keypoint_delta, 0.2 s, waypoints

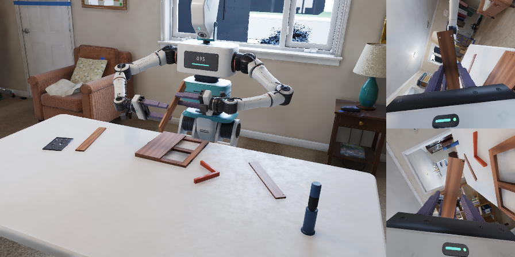R -106 544 1555, 92 0 -38, 19 87 46, 68. L -52 498 1621, -92 0 38, 19 87 45, 44. Base. Camera 767, 1 37 93, 100 -3 0

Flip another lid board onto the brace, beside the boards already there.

R499500500 L500500500498488494503510506
